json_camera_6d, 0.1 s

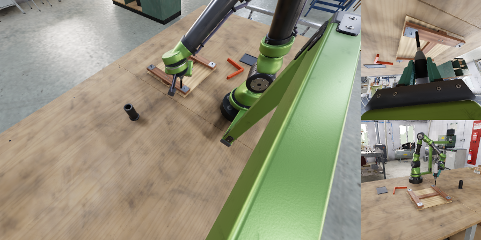R 4 -214 537, 8 -25 96, -99 -11 5, 32. Camera 527, 0 -47 -88
{"arm": {"position": [0.004, -0.214, 0.537], "rotation": [-0.093, 0.961, 0.259, -0.992, -0.111, 0.055], "gripper": 0.032}}

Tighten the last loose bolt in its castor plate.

{"arm": {"position": [0.005, -0.212, 0.541], "rotation": [-0.092, 0.962, 0.258, -0.992, -0.110, 0.056], "gripper": 0.022}}
